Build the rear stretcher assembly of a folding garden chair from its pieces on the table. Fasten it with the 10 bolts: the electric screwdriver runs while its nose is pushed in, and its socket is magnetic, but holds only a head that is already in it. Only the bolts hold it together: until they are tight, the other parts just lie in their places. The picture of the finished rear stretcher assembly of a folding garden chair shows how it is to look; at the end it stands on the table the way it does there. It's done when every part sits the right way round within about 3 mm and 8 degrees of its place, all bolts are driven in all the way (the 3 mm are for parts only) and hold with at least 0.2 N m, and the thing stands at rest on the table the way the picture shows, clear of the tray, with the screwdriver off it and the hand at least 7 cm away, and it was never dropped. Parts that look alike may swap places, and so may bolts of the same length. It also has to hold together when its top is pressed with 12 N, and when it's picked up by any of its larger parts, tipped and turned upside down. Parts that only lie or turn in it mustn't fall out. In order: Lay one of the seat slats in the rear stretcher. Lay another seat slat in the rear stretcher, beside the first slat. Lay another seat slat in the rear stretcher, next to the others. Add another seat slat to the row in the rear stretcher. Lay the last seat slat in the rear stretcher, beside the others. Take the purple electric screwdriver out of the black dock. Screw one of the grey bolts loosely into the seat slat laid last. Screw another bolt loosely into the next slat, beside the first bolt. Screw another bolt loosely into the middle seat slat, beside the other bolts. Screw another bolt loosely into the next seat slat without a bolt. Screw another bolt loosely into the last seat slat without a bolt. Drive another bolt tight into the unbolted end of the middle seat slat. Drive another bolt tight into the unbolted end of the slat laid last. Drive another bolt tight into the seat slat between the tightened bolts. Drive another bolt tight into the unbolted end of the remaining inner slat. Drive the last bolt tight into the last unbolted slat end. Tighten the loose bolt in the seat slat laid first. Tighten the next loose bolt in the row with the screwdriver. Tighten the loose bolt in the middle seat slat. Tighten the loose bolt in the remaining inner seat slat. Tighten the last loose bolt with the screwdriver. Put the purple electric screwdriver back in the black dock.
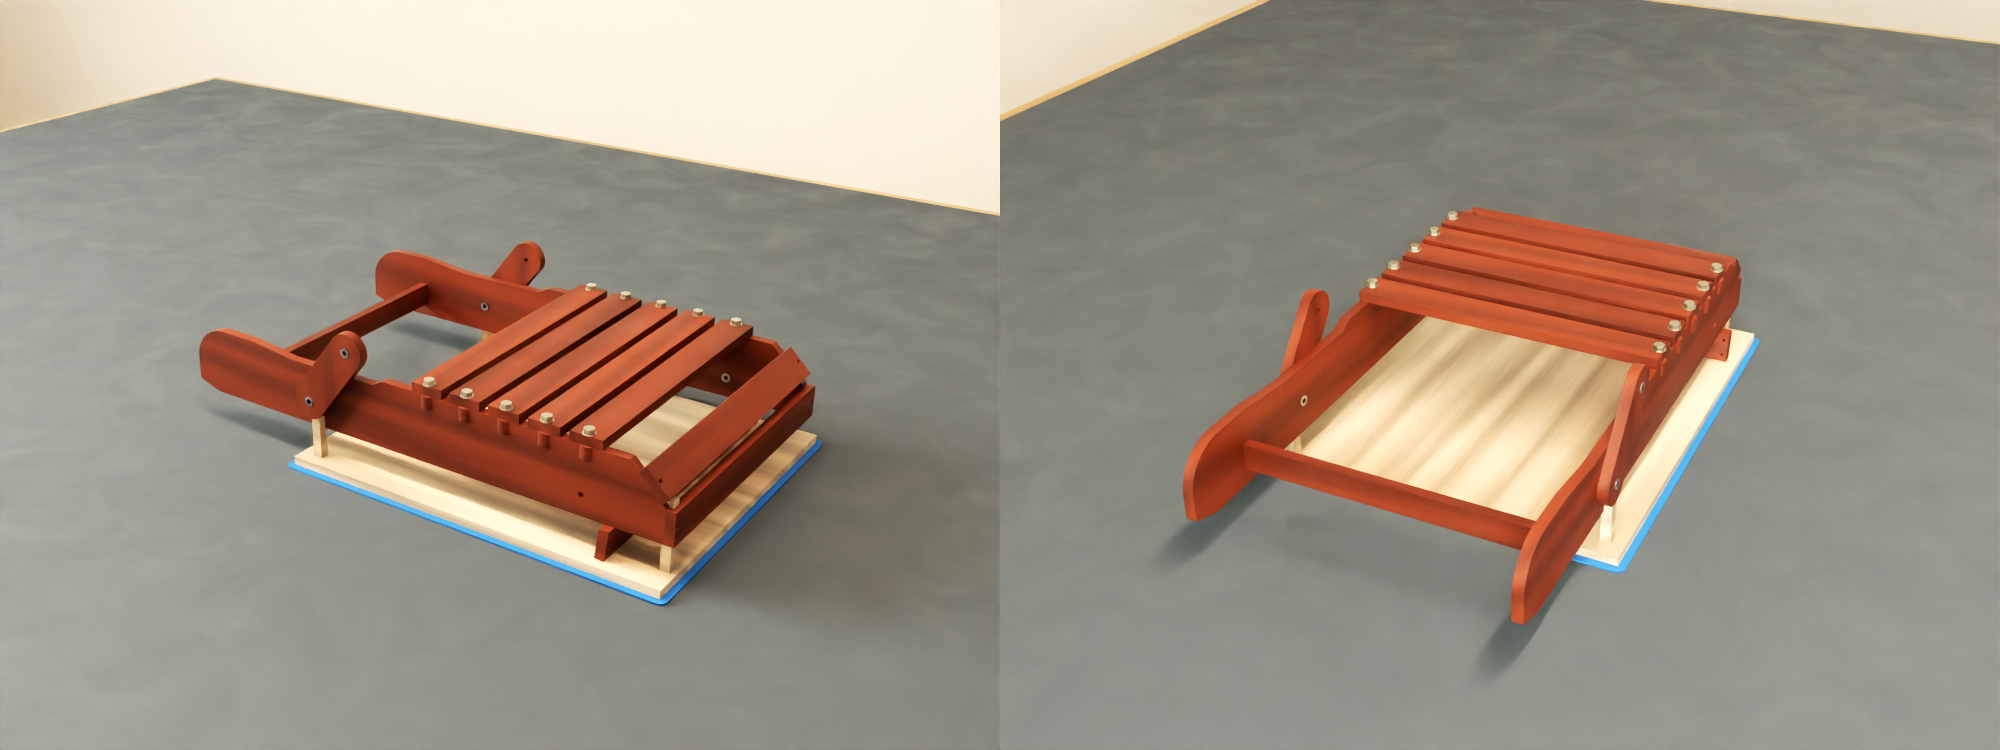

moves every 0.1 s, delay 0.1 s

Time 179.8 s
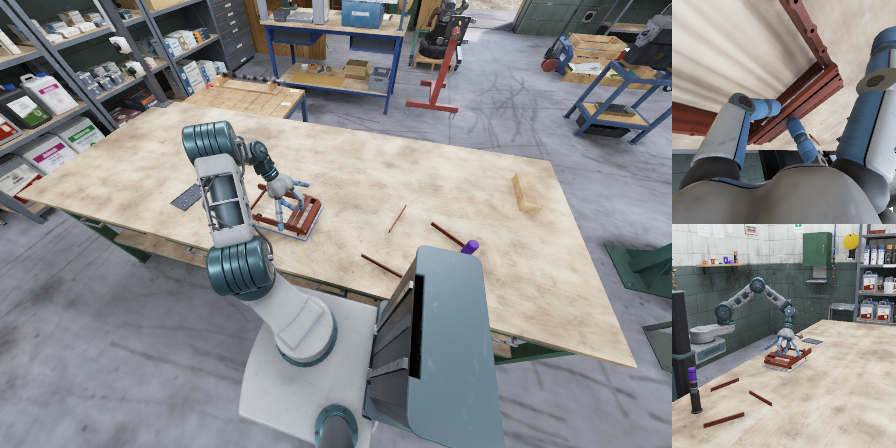C553 R459676397545588483583452470021t500480657i622500639m500519657r378500640e433575355 E425554

R500501500
R500501500
R500501501
R500500501
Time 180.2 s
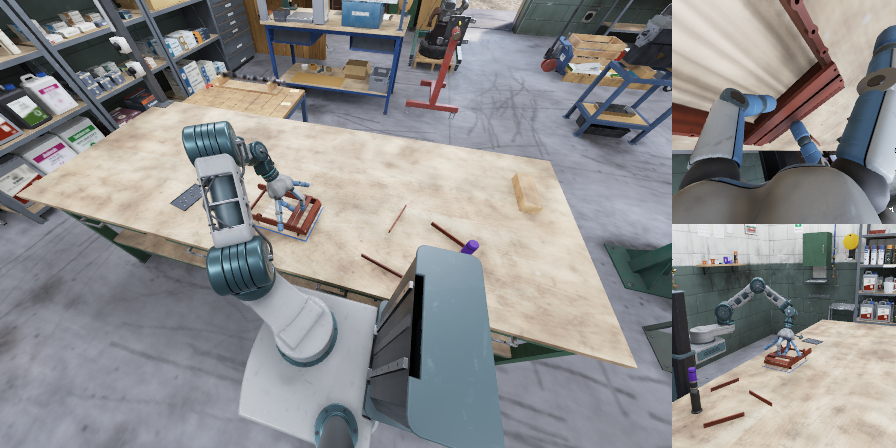C553 R459676397545588483583452470035t500473657i623500638m500527658r376500639e433575356 E425554

R499498500
R497495500
R496494500
hold
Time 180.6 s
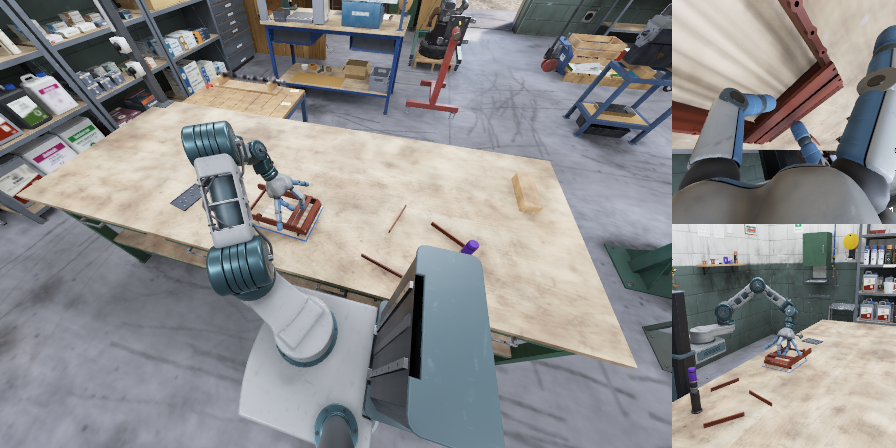C553 R459675398545588483583452470036t500472657i624500638m500527658r376500639e432575355 E425554

R499499500
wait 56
R500499500
R500497500501500502500
R500495500502500504500
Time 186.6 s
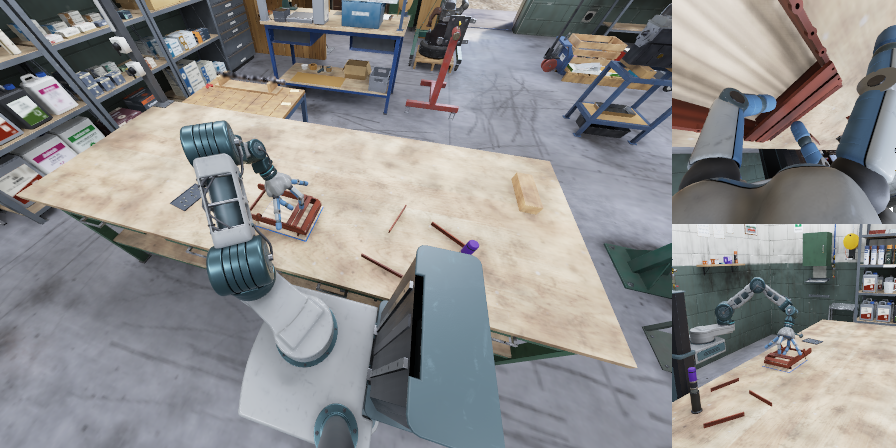C553 R458674398545588483583452470036t500472657i624500638m500527658r376500639e432574355 E425554

R500492500503500507500
R500489500503500509500
R499486500504500512500
R500485500504500513500
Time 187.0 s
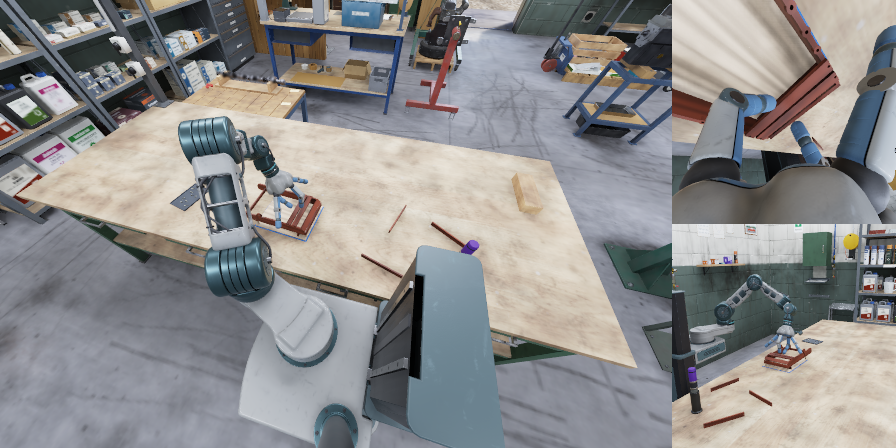C553 R458671398536592487586461468036t500472657i624500638m500527658r376500639e436569351 E425554

R502486499503499509500
R505489499501498506500
R510492497500495505500
R518495493499492505500
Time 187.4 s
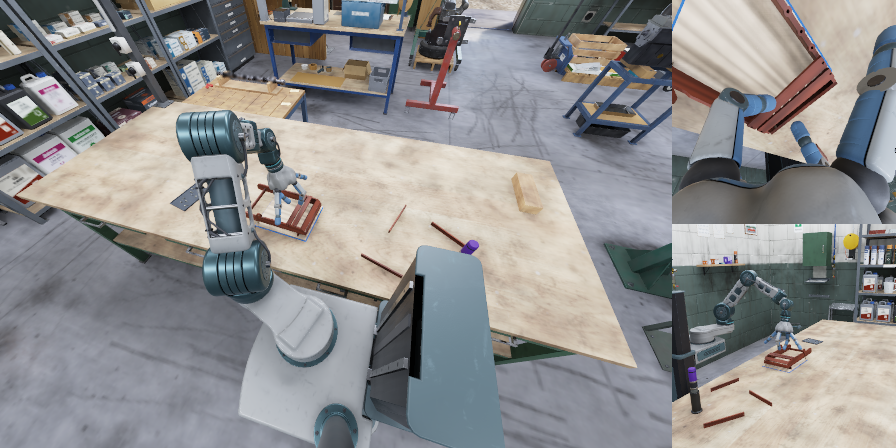C553 R458666398524597491591475468036t500472657i624500638m500527658r376500639e442563345 E425554

R524497490499489506500
R529499488499487506500
R535500485500486507500
R539501483500485507500
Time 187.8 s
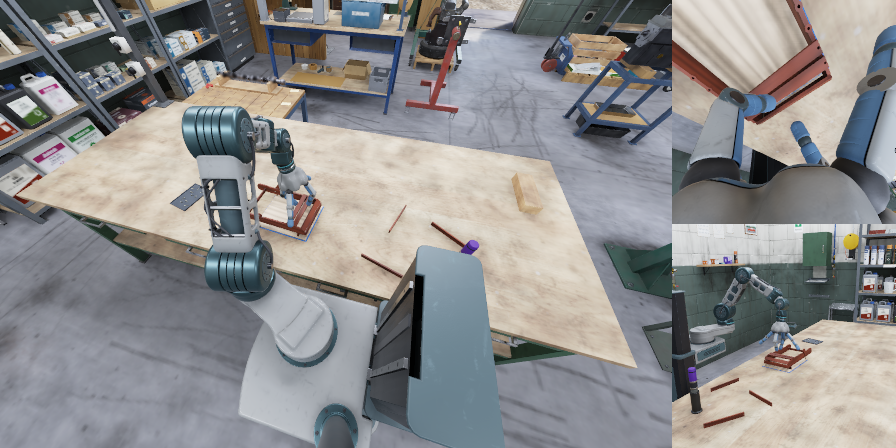C553 R467664394517598494597482483036t500472657i624500638m500527658r376500639e449558340 E425554

R542502482500483507500
R543502481500482506500
R544502478500481506500
R544501476500481505500
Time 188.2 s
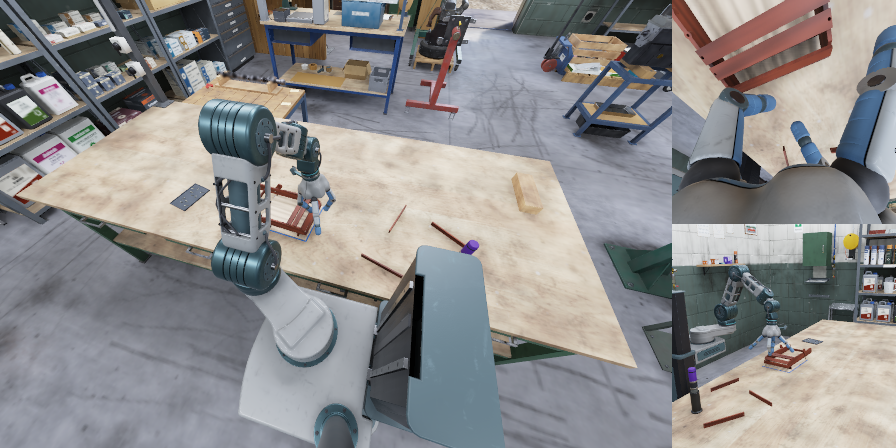C553 R485665386508600497599492508036t500472657i624500638m500527658r376500638e460554336 E425554

R543501472500480505500
R540502469500480504500
R539501468500480503500
R539500467500481501500
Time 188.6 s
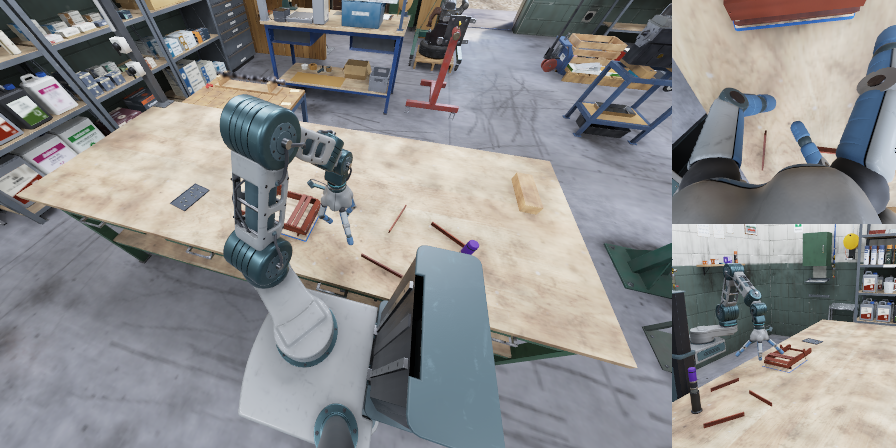C553 R502666374501600499593499537036t500472657i624500638m500527658r376500638e470552332 E425554

R539501466500481500500
R538502466500482500500
R537502466499483500500
R535503466499484500500
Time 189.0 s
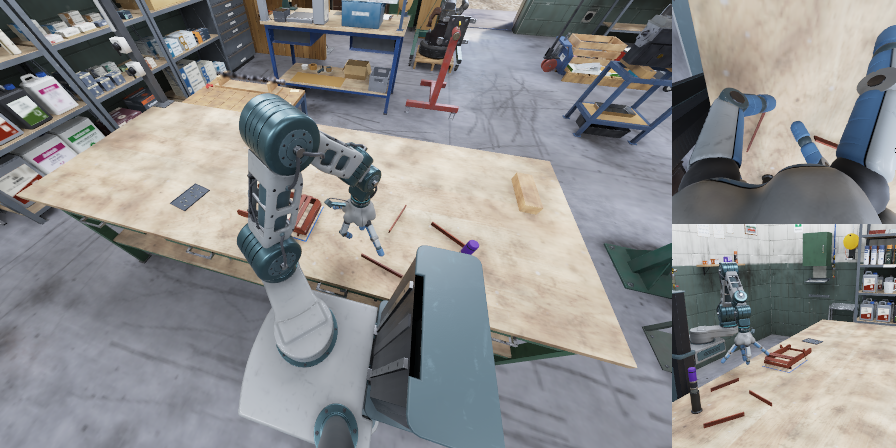C553 R519666359500600501579500562036t500472657i624500638m500527658r376500638e478551328 E425554

R531504469499486500500
R527506473500488499500
R522511479500489499500
R517516484499492500500
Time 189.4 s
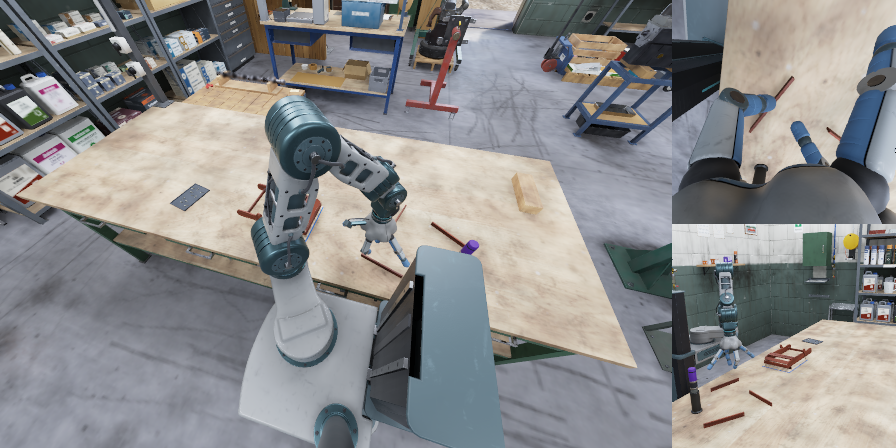C553 R532668346499600500563500577036t500472657i624500638m500527658r376500638e486551326 E425554

R512520490499496500500
R507523493
R502522496500500499500
R500519499
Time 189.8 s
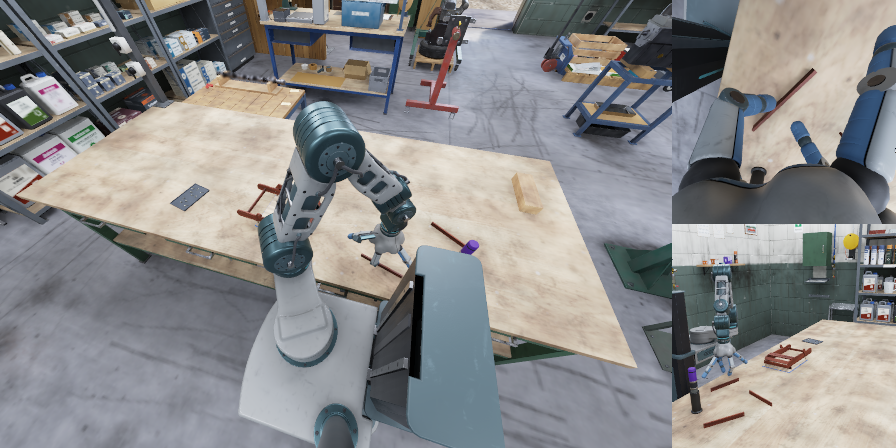C553 R538677341499600500557501582036t500472657i624500638m500527658r376500638e496554327 E425554

R500514500
R500510500
hold
hold
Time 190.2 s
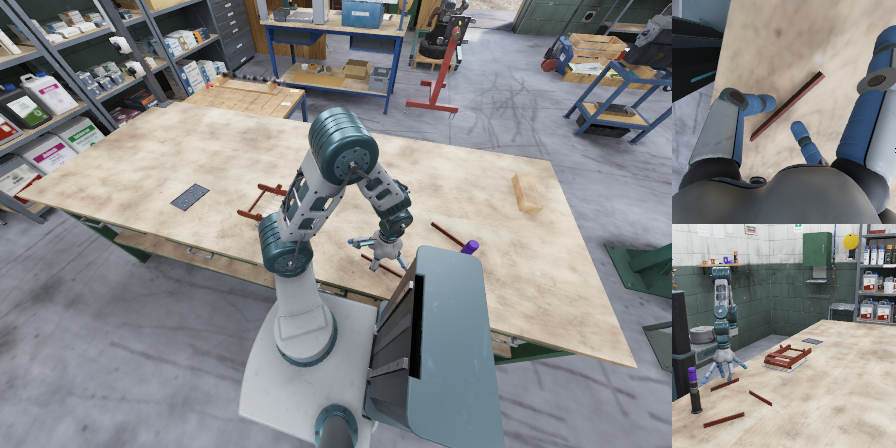C553 R538683340500600500557500582036t500472657i624500638m500527658r376500638e501557328 E425554

R500500500
hold
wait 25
R501500500
R503501499500499500500
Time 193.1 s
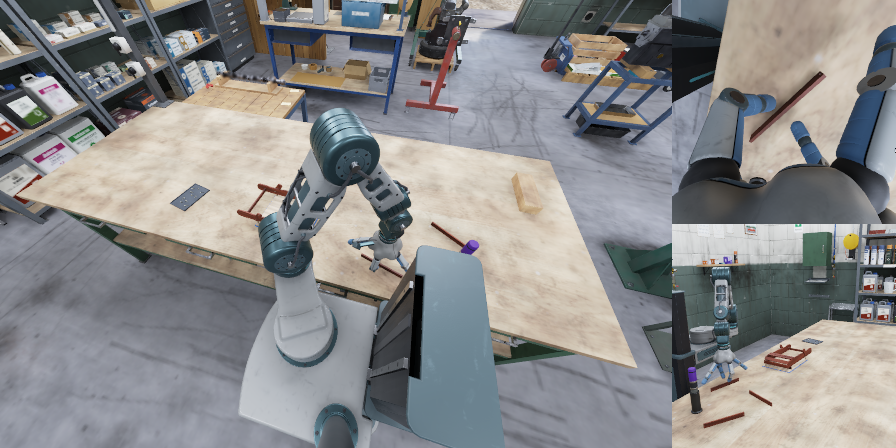C553 R538684340500600500557500582036t500472657i624500638m500527658r376500638e502557329 E425554

R505503498
R507504498500499500500
R506507499500499500500
R503510499
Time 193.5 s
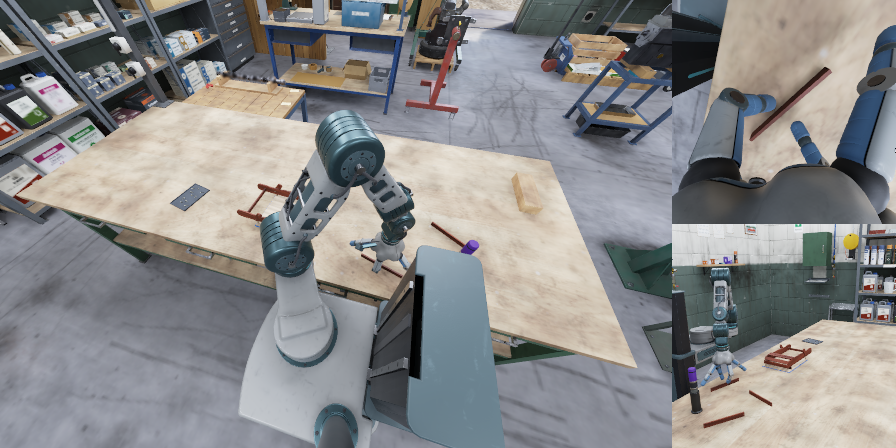C553 R540685340500600500556500583036t500472657i624500638m500527658r376500638e504558329 E425554

R501510500500499500500
R501508500
R501507500
R501505500t500502500m500497500
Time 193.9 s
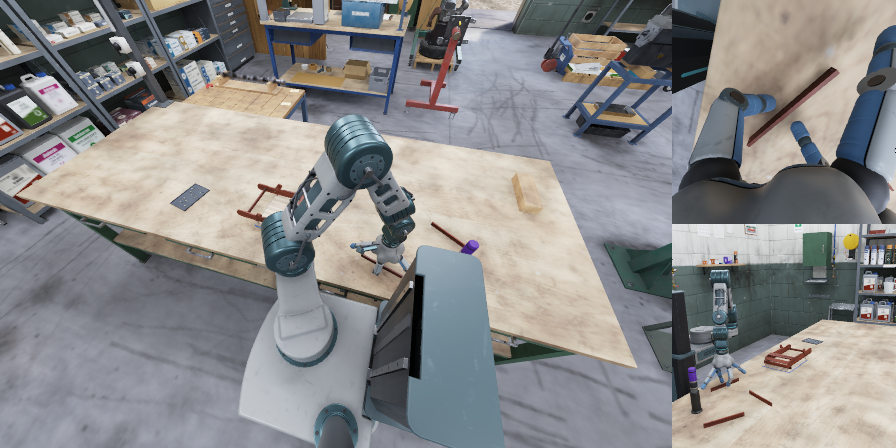C553 R541689340499600500555501584036t500472657i624500638m500527658r376500638e508560330 E425554

Rt500505500m500495500
Rt500505500m500495500
R499500500t500505500m500495500
Rt500505500m500495500
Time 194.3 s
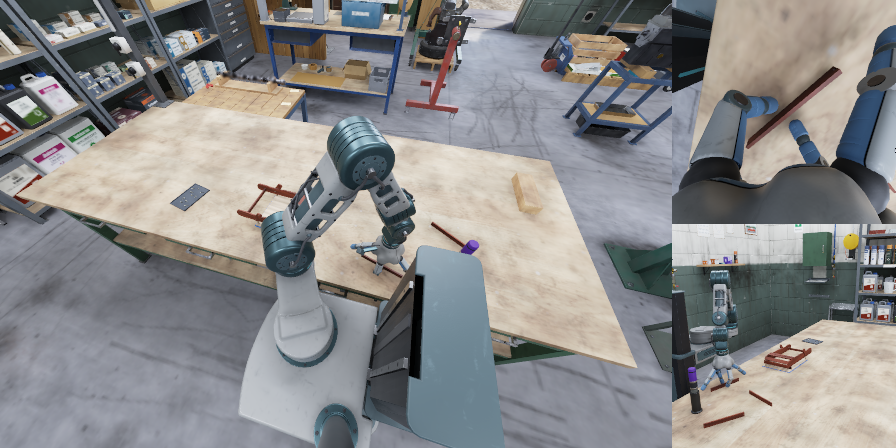C553 R541690340500600500555500584027t500477658i624500638m500523658r376500638e509561330 E425554

Rt500505500m500495500
Rt500505500m500495500
Rt500505500m500495500
Rt500505500m500494500
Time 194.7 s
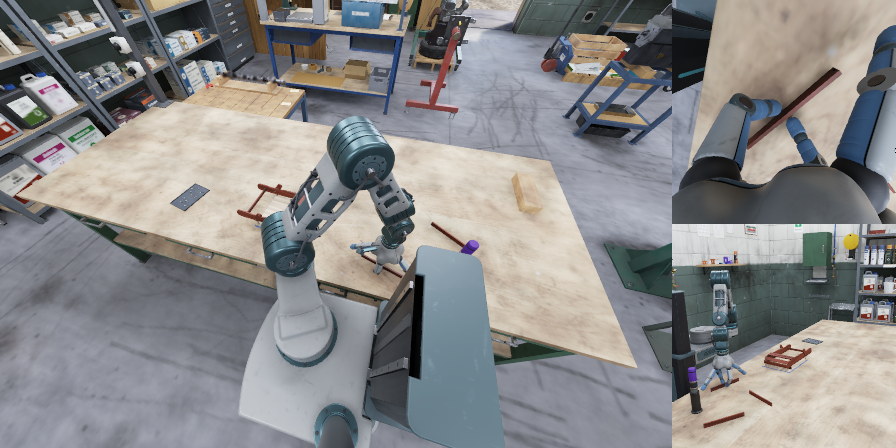C553 R541690340500600500555500584016t500483658i624500638m500517658r376500638e509561330 E425554

Rt500505500m500494500
Rt500505500m500494500
Rt500505500m500494500
Rt500506500m500494500
